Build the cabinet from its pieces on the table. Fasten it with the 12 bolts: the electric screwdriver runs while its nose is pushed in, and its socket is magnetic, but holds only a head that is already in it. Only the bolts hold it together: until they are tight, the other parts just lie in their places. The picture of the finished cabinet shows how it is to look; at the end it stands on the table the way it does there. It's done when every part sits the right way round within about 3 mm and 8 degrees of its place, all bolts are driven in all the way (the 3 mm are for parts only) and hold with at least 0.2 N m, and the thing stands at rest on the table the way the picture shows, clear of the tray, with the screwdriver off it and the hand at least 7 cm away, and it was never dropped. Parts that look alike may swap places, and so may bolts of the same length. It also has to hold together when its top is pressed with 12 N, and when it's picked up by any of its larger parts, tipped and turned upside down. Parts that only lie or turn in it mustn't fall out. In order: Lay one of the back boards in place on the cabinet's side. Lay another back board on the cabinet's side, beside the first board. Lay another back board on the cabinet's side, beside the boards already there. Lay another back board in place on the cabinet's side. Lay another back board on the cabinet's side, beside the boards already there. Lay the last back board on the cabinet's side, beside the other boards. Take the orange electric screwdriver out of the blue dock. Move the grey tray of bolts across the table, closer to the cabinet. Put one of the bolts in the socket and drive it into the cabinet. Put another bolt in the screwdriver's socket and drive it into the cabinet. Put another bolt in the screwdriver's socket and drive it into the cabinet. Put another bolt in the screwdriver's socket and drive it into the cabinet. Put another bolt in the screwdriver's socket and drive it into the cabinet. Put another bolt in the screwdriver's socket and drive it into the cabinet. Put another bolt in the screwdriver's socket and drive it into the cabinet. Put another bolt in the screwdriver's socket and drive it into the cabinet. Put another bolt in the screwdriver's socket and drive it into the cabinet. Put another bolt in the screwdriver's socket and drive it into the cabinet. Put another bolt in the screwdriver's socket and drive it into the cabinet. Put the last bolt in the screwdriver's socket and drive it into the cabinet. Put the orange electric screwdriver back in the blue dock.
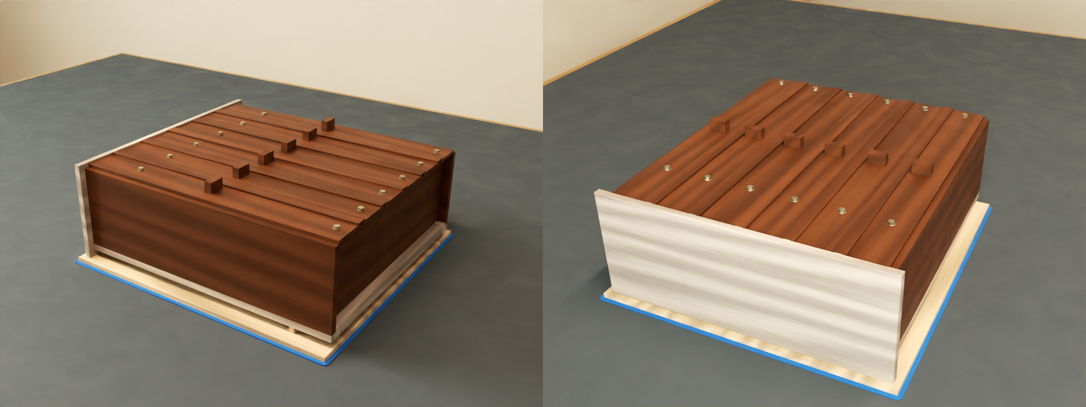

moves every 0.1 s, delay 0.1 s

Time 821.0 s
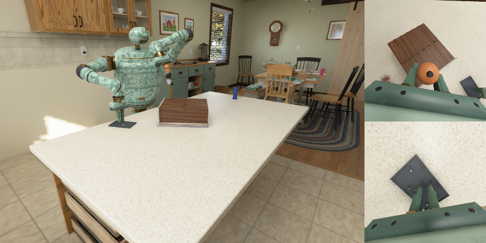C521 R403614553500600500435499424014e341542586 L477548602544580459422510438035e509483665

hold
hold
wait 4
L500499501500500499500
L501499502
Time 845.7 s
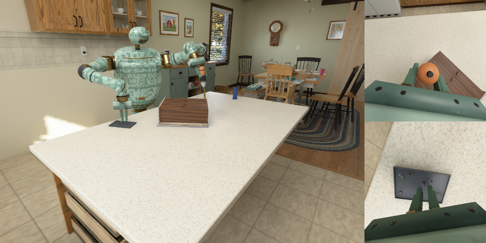C521 R407615556500600500599500513014e344542586 L535550587538581455416510447035e537511680

L508500500501500506500
L508500501500500506500
L508500501500500506500
L507500500500500505500
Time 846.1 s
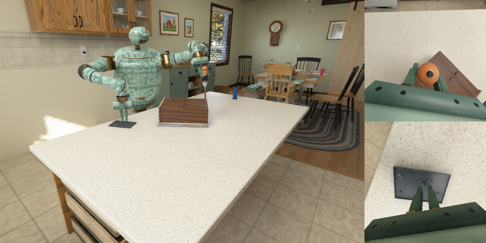C521 R407615556500600500599500513014e344542586 L539549586531584456415503447035e537512681

hold
L501499501
hold
hold
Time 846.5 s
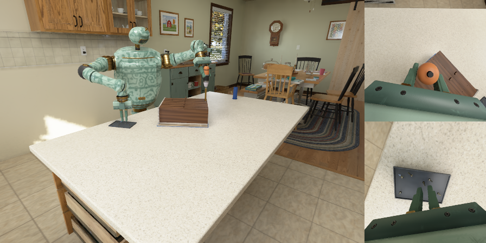C521 R407615556500600500599500513014e344542586 L540549586528585456415500447035e538513682

hold
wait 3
L500498500
L500496501
L499493501
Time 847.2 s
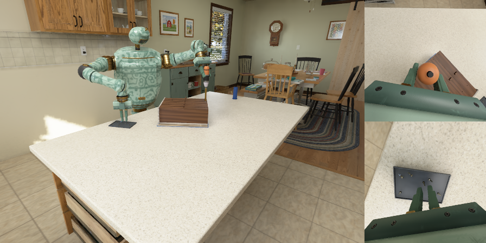C521 R407615556500600500599500513014e344542586 L540549586528585456415501447035e537513682

L498492501500500499500
L496494501500500498500
L494497501500500496500
L493498501499500495500
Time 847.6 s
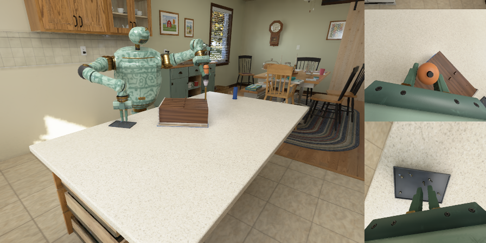C521 R407615556500600500599500513014e344542586 L539548586531584456415503447035e537511681

L492499501499500496500
L492499500500500496500
L492498500500500495500
L493498500500500495500
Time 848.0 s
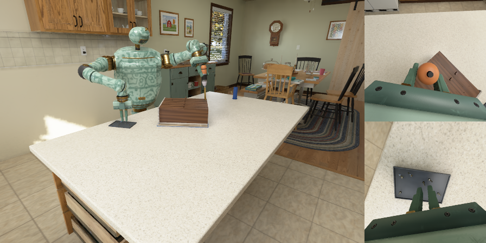C521 R407615556500600500599500513014e344542586 L536548586537582456416509447035e536511680

L494499501500500497500
L496499501499500498500
L498498501
hold
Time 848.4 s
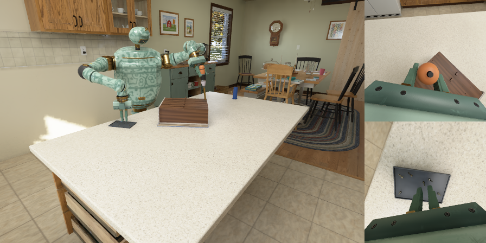C521 R407615556500600500599500513014e344542586 L534548586540580455416511447035e536510680

hold
hold
hold
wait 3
L499499501
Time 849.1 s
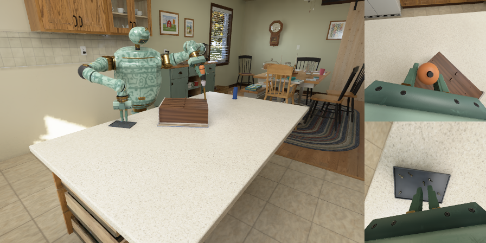C521 R407615556500600500599500513014e344542586 L534548586539580455416511447035e536510680

L500500502
L500501502501501500500
L500502501
L499502501
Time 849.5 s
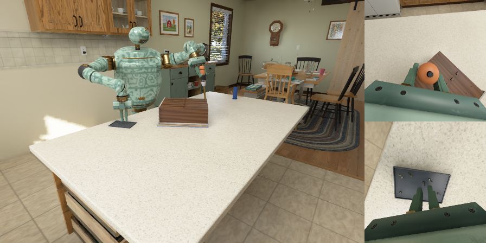C521 R407615556500600500599500513014e344542586 L535549586539581455416512448035e536511680

L499502501
L499501501
L498500501
hold
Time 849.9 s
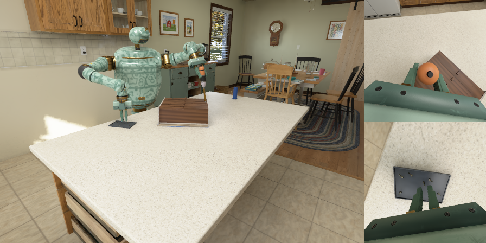C521 R407615556500600500599500513014e344542586 L534550587540580455416512447035e536511680

L498500501
L500500501
L502500502500500503500
L505499501500500505500
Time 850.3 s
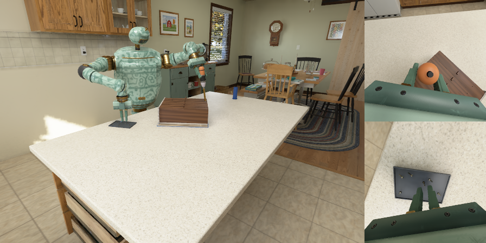C521 R407615556500600500599500513014e344542586 L535550587539580455416511447035e536511680

L507500499501500506500
L508500499501499507500
L508500501500499506500
L508501501500500506500
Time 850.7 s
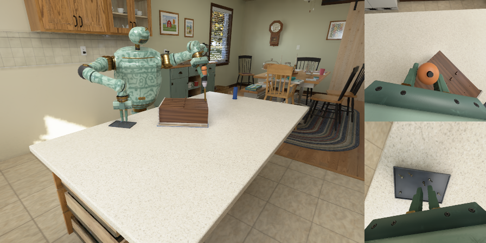C521 R407615556500600500599500513014e344542586 L538549586532584456415504447035e537512681

L507501500500500505500
L504500500501500503500
hold
L500500501
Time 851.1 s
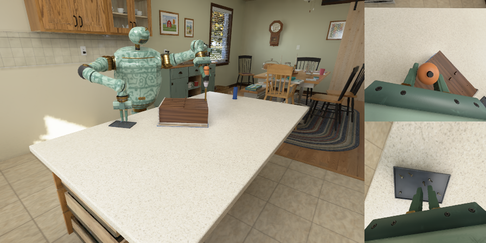C521 R407615556500600500599500513014e344542586 L540549586528585456415501447035e537513681

hold
hold
L500500501500500500500
hold
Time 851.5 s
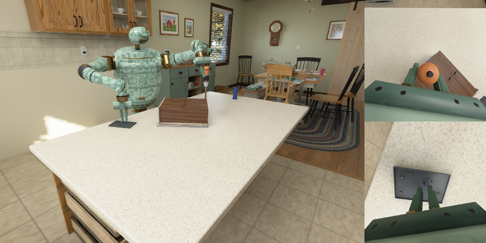C521 R407615556500600500599500513014e344542586 L540549586528585456415501447035e537513681

Le504526494
hold
hold
L499497500
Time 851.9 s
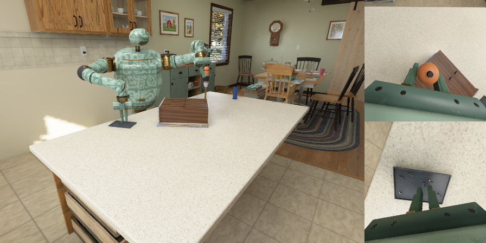C521 R407615556500600500599500513014e343543585 L540549586527586457415501447035e539519680

L498499501
L499499499
L499499498
L499499498
